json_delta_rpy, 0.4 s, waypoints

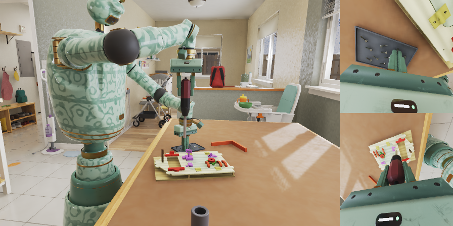R 470 -177 319, 0 1 -100, -98 -17 0, 34. L 455 56 15, 0 -1 -100, -71 -71 1, 2. Base. Camera 536 -992 410, -15 97 -20, 99 15 0

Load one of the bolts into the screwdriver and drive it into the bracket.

{"right": {"position": {"x": -0.5, "y": -0.1, "z": 1.3}, "grip": 0.22}, "left": {"position": {"x": -0.3, "y": 0.2, "z": 3.5}, "grip": 0.00}}
